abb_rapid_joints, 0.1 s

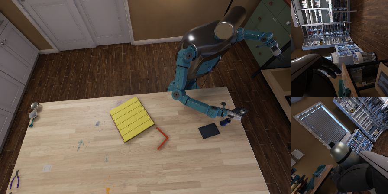R joints 50 29 -33 88 104 -38 36, 602 -52 244, -15 99 -2, 99 14 -7, 0, tips 35 64 102, 20 38 68, 5 37 67. L joints -38 36 66 128 58 -45 -51, 342 611 184, 40 68 -61, -91 39 -15, 80, tips 15 1 125, 21 -94 126, 4 -94 125. Torso joints 235. Base. Camera 660 -781 1157, -43 14 -89, 41 91 -6
T_ROB_R: MoveAbsJ [50.1,29.0,-33.1,87.7,104.4,-38.2,35.9], vmax, fine, tool0;
T_ROB_R: g_MoveTo 0.0;
T_ROB_R: Set_thumb [34.8,64.0,102.3];
T_ROB_R: Set_index [20.0,37.8,67.8];
T_ROB_R: Set_middle [5.4,37.3,67.1];
T_ROB_L: MoveAbsJ [-38.3,35.7,65.7,127.6,57.8,-44.7,-50.8], vmax, fine, tool0;
T_ROB_L: g_MoveTo 80.0;
T_ROB_L: Set_thumb [14.9,1.0,124.6];
T_ROB_L: Set_index [21.1,-94.2,125.8];
T_ROB_L: Set_middle [3.8,-93.8,125.5];
Set_torso [235.3];
Set_base [0.0,0.0,0.0];

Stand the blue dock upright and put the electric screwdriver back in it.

T_ROB_R: MoveAbsJ [49.7,28.8,-33.1,87.4,104.4,-38.4,35.1], vmax, fine, tool0;
T_ROB_R: Set_thumb [34.0,65.3,101.4];
T_ROB_R: Set_index [21.2,45.7,57.8];
T_ROB_R: Set_middle [5.1,46.3,57.1];
T_ROB_L: MoveAbsJ [-38.3,35.7,65.8,127.6,57.9,-44.7,-50.8], vmax, fine, tool0;
T_ROB_L: Set_thumb [15.0,0.9,124.6];
T_ROB_L: Set_index [21.0,-94.4,125.8];
T_ROB_L: Set_middle [3.8,-94.0,125.5];
